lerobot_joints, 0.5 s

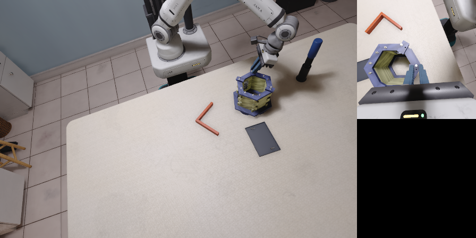R joints -46 33 91 -10 77 152, 433 327 157, -13 -38 -92, -98 21 5, 12. Torso joints 419. Base. Camera 1062 -42 937, -53 -2 -85, 23 96 -17
{"j1.pos": -45.7, "j2.pos": 33.5, "j3.pos": 91.4, "j4.pos": -10.2, "j5.pos": 77.4, "j6.pos": 151.5, "grip.pos": 11, "t1.pos": 418.9, "forward.pos": 0.0, "left.pos": 0.0, "turn_left.pos": 0.0}

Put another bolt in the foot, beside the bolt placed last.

{"j1.pos": -41.5, "j2.pos": 30.0, "j3.pos": 91.9, "j4.pos": -8.0, "j5.pos": 74.3, "j6.pos": 145.1, "grip.pos": 11, "t1.pos": 418.9, "forward.pos": 0.0, "left.pos": 0.0, "turn_left.pos": 0.0}
